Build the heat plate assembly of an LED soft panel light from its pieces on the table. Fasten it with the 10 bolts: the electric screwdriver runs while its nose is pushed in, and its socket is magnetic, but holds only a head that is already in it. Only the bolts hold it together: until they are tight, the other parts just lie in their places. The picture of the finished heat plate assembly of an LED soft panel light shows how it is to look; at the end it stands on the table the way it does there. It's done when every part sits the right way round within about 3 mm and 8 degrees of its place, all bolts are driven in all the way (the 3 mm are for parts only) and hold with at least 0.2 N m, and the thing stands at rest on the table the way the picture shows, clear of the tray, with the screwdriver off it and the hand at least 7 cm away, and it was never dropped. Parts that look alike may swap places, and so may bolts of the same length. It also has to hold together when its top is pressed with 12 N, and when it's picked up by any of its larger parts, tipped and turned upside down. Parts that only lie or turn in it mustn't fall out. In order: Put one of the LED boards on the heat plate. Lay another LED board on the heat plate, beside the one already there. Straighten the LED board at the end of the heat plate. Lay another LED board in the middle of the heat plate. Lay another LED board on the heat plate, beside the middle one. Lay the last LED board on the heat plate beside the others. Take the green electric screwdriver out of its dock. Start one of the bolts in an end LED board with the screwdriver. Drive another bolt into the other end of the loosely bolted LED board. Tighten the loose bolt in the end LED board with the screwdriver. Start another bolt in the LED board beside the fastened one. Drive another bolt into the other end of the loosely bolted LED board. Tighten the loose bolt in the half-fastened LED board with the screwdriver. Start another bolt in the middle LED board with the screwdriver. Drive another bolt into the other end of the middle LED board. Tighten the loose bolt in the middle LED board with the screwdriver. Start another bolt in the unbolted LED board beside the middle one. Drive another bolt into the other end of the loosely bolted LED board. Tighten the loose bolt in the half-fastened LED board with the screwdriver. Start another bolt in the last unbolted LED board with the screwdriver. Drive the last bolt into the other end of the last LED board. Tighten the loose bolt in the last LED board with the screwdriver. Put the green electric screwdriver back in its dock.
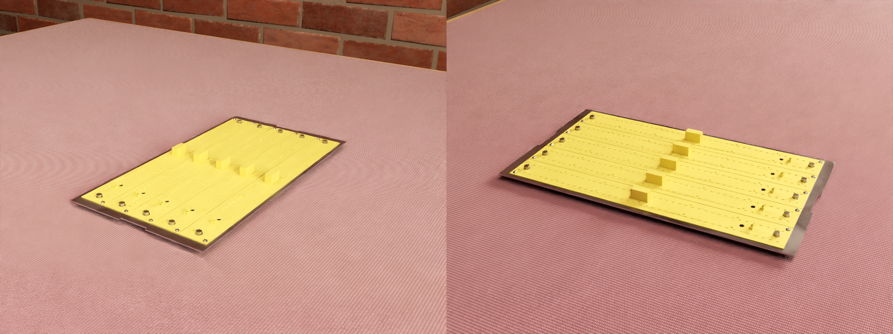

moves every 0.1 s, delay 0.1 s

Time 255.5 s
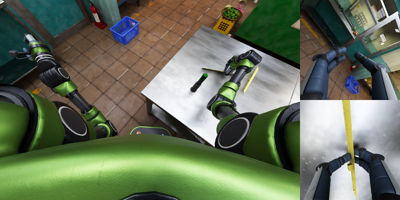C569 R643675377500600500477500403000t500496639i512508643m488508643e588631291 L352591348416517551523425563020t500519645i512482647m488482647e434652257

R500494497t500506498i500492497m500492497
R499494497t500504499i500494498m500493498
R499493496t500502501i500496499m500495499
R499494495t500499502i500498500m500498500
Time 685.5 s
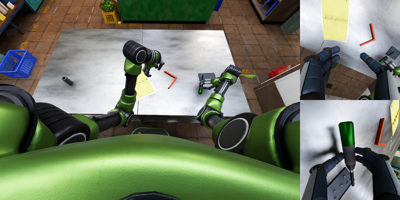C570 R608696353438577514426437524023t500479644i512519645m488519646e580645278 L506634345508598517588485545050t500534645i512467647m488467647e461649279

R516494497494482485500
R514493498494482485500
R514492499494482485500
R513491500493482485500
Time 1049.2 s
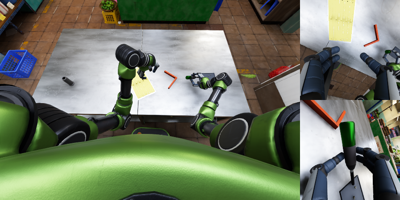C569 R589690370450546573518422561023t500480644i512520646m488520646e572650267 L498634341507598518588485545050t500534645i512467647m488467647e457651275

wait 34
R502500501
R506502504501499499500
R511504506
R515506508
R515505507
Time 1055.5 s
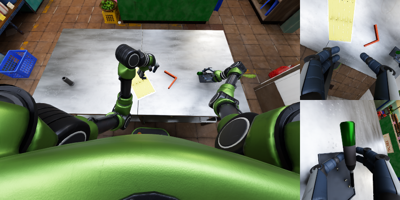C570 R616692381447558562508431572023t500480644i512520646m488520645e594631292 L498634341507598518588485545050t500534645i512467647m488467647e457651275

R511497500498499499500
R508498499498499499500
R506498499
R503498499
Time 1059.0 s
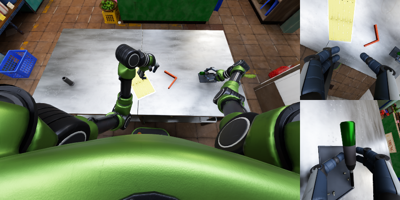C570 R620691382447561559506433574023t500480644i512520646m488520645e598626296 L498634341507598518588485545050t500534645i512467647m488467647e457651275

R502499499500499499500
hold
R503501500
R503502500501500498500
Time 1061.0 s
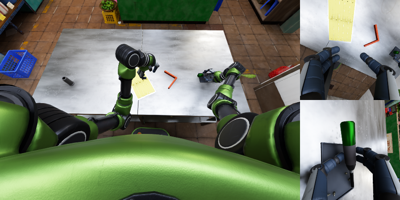C569 R620695381454564561495429571023t500480644i512520646m488520645e593632291 L498634341507598518588485545050t500534645i512467647m488467647e458651275

R492486497498501507500
R491484496497501508500
R492483496497500508500
R493485496498500506500
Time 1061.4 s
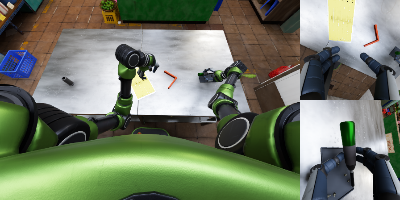C570 R617692380450562560501431573023t500480644i512520646m488520646e593632291 L498634341507598518588485545050t500534645i512467647m488467647e457651275

R493489497
hold
R496496498500500501500
hold
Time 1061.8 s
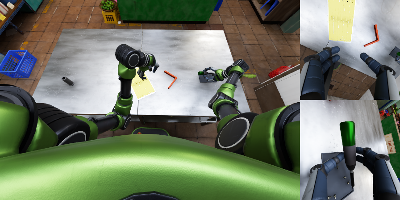C570 R615688380447561559505433574023t500480644i512520646m488520646e593632291 L498634341507598518588485545050t500534645i512467647m488467647e457651275

hold
hold
hold
hold
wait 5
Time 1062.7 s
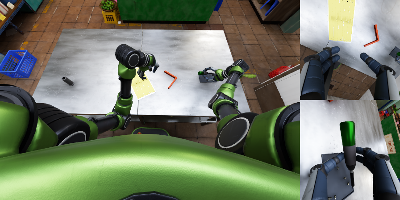C570 R615688379447561559506433574023t500480644i512520646m488520646e593632291 L498634341507598518588485545050t500534645i512467647m488467647e457651275

hold
hold
hold
hold
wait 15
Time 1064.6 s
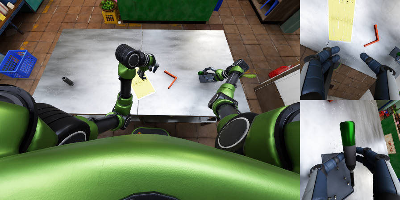C570 R615688379447561559506433574023t500480644i512520646m488520646e593632291 L498634341507598518588485545050t500534645i512467647m488467647e457651275

hold
hold
hold
hold
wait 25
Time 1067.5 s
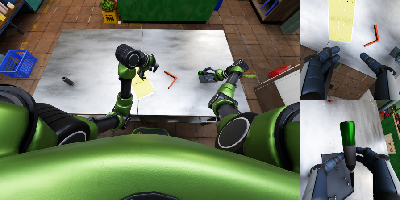C570 R615688379447561559506433574023t500480644i512520646m488520646e593632291 L498634341507598518588485545050t500534645i512467647m488467647e457651275

hold
Ri500485495m500485495
R498496499
R494488498
R487481497501500502500
R473480496502500504500
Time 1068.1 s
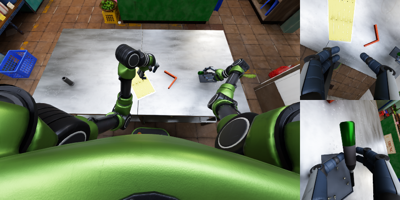C570 R614686379447560559506433574023t500480644i512520646m488520646e593632291 L498634341507598518588485545050t500534645i512467647m488467647e457651275

R458484495504501507500
R447489494505501509500
R441490493505501511500
R441491492504500512500
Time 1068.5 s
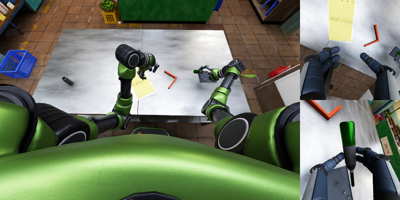C570 R600681378443554562512431571023t500480644i512520646m488520646e586639286 L498634341507598518588485545050t500534645i512467647m488467647e457651275

R441491491503500512500
R443490489503500512500
R443489487503501513500
R445488486502501513500
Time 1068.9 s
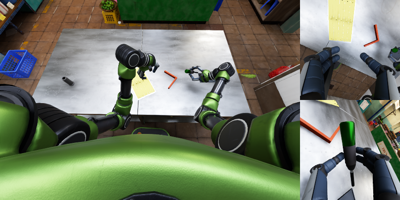C570 R581678375437543564522430568023t500480644i512520646m488520646e577645278 L498634341507598518588485545050t500534645i512467647m488467647e457651275

R445489485501500513500
R446489485500500514500
R447490484500500514500
R448490483499500514500
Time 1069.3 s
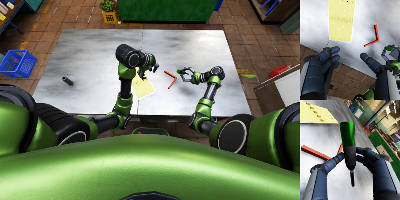C569 R564675371432534565532433568023t500480644i512520646m488520646e569650270 L498634341507598518588485545050t500534645i512467647m488467647e458651275

R449490481498499514500
R450491480497499514500
R450492479497499514500
R451492479497499514500
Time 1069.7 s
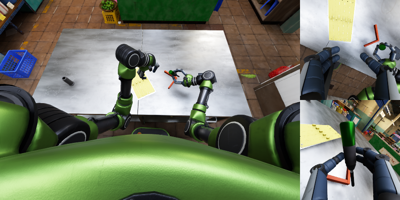C569 R545671365427523564543442569023t500480644i512520646m488520646e563653261 L498634341507598518588485545050t500534645i512467647m488467647e458651275

R453492479496499514500
R454493479495499514500
R455494478494498514500
R455494478494498515500
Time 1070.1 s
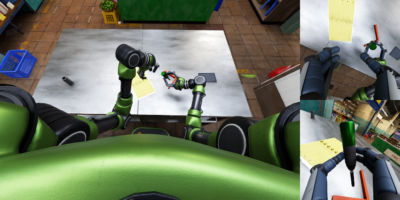C569 R528669358424514563551454573023t500480644i512520646m488520646e559655253 L498634341507598518588485545050t500534645i512467647m488467647e458651276

R456493478493497515500
R456495477492497515500
R457496476491497514500
R457496475491497514500
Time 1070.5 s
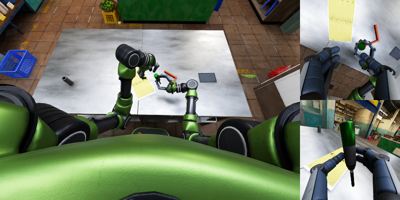C569 R515667352420507560555468577023t500480644i512520646m488520646e556655246 L498634341507598518588485545050t500534645i512467647m488467647e458651276

R459495475491496514500
R463497476491496513500
R468500478491496511500
R474503482492497509500
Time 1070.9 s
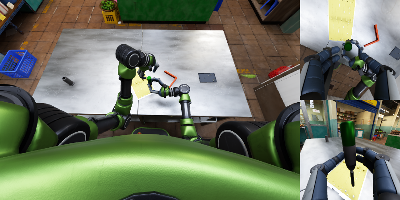C569 R500666343417500556556488582023t500480644i512520646m488520646e556655240 L498634341507598518588485545050t500534645i512467647m488467647e458651276

R480507486493497507500
R488511492496498505500
R494513496
R498509498
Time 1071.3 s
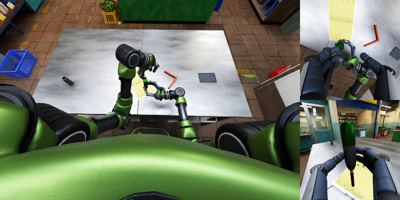C569 R493669338416498554554499584023t500480644i512520646m488520646e556655238 L498634341507598518588485545050t500534645i512467647m488467647e458651276

hold
hold
hold
hold
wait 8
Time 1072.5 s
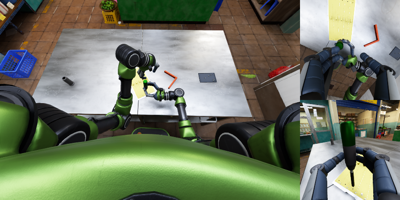C569 R493671338416497554554499584023t500480644i512520646m488520646e556655239 L498634341507598518588485545050t500534645i512467647m488467647e458651276

hold
hold
hold
hold
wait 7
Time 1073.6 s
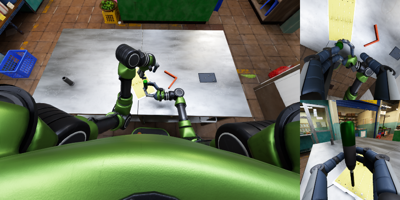C569 R493671338416497554554499584023t500480644i512520646m488520646e556655239 L498634341507598518588485545050t500534645i512467647m488467647e458651276

hold
hold
hold
hold
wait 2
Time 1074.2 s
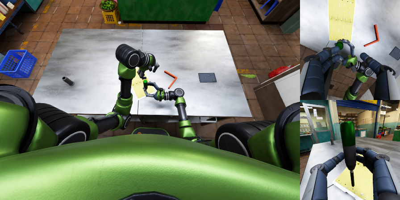C569 R493671338416497554554499584023t500480644i512520646m488520646e556655239 L498634341507598518588485545050t500534645i512467647m488467647e458651276

hold
hold
hold
hold
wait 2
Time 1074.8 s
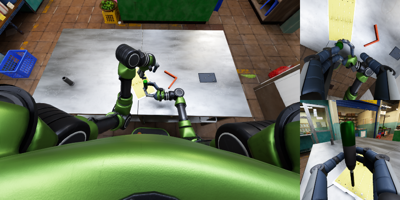C569 R493671338416497554554499584023t500480644i512520646m488520646e556655239 L498634341507598518588485545050t500534645i512467647m488467647e458651276

R500500499
R500501498
R500502498
R500502498
R499503499
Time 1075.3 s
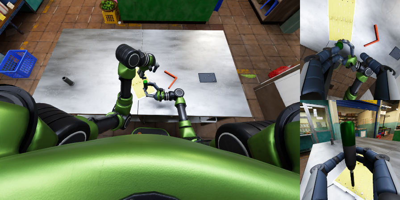C569 R493671338416497554554499584023t500480644i512520646m488520646e556655238 L498634341507598518588485545050t500534645i512467647m488467647e458651276

R499503499
R499503499
hold
hold
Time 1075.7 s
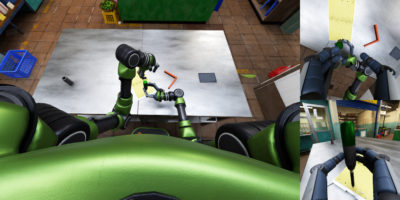C569 R493673338416497554554499584023t500480644i512520646m488520646e556655239 L498634341507598518588485545050t500534645i512467647m488467647e458651276

hold
R500500499
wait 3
R500500499
hold
R500501499
